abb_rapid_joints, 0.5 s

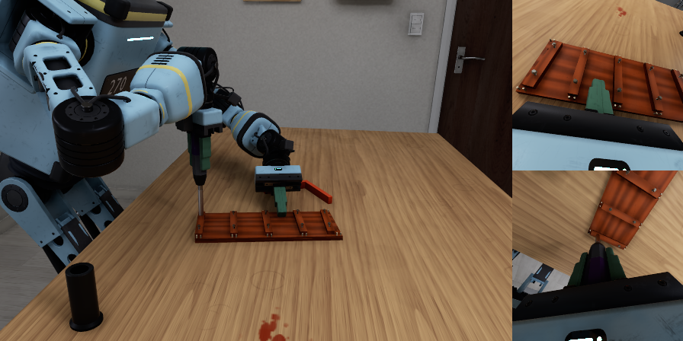R joints 79 49 -59 135 75 -107 29, 352 -203 144, 0 0 -100, 75 -67 0, 30. L joints 72 5 -71 67 -96 32 -46, 532 -165 23, 17 -85 -50, -98 -19 -1, 0. Torso joints 421. Base. Camera 581 -1079 431, -11 94 -32, 99 12 1
T_ROB_R: MoveAbsJ [79.3,49.1,-59.4,135.1,75.1,-107.2,29.2], vmax, fine, tool0;
T_ROB_R: g_MoveTo 29.6;
T_ROB_L: MoveAbsJ [72.5,5.0,-70.8,66.6,-96.1,32.4,-45.5], vmax, fine, tool0;
T_ROB_L: g_MoveTo 0.0;
Set_torso [421.4];
Set_base [0.0,0.0,0.0];

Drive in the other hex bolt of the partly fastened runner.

T_ROB_R: MoveAbsJ [86.6,52.0,-63.0,135.4,80.5,-104.5,29.7], vmax, fine, tool0;
T_ROB_R: g_MoveTo 0.0;
T_ROB_L: MoveAbsJ [72.7,4.6,-71.6,65.3,-96.8,33.1,-44.9], vmax, fine, tool0;
T_ROB_L: g_MoveTo 0.1;
Set_torso [419.2];
